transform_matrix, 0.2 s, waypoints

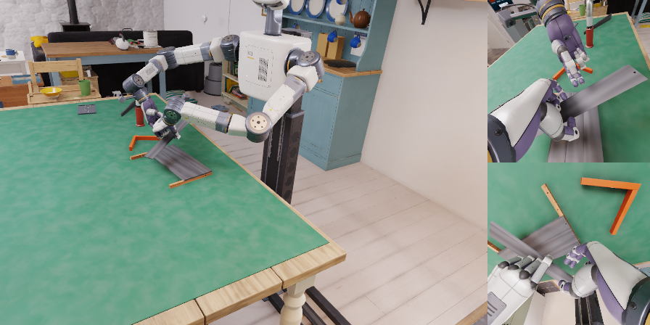R 460 -227 139, -32 91 -27, -6 -31 -95, 36, tips 15 21 124, 23 72 125, 6 72 125, -10 40 66, -21 39 59. L 481 -165 103, -39 -9 -92, -32 95 4, 25, tips 16 -20 107, 17 -75 108, 6 -45 63, -10 -43 56, -22 -42 51. Base. Camera 1292 1006 733, -66 -59 -46, -69 72 6
right matrix: 0.945 -0.059 -0.320 0.460 0.288 -0.308 0.907 -0.227 -0.152 -0.950 -0.274 0.139; gripper: 0.036; thumb: 0.015 0.021 0.124; index: 0.023 0.072 0.125; middle: 0.006 0.072 0.125; ring: -0.010 0.040 0.066; little: -0.021 0.039 0.059
left matrix: -0.866 -0.317 -0.386 0.481 -0.308 0.947 -0.087 -0.165 0.393 0.044 -0.918 0.103; gripper: 0.025; thumb: 0.016 -0.020 0.107; index: 0.017 -0.075 0.108; middle: 0.006 -0.045 0.063; ring: -0.010 -0.043 0.056; little: -0.022 -0.042 0.051
base: 0.000 0.000 0.000

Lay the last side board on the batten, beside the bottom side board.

right matrix: 0.927 0.048 -0.373 0.468 0.369 -0.305 0.878 -0.231 -0.071 -0.951 -0.300 0.136; thumb: 0.015 0.022 0.124; little: -0.022 0.039 0.059
left matrix: -0.828 -0.404 -0.388 0.490 -0.411 0.909 -0.070 -0.160 0.381 0.102 -0.919 0.093; gripper: 0.009; thumb: 0.017 -0.027 0.105; index: 0.017 -0.068 0.106; ring: -0.010 -0.044 0.056; little: -0.021 -0.041 0.051
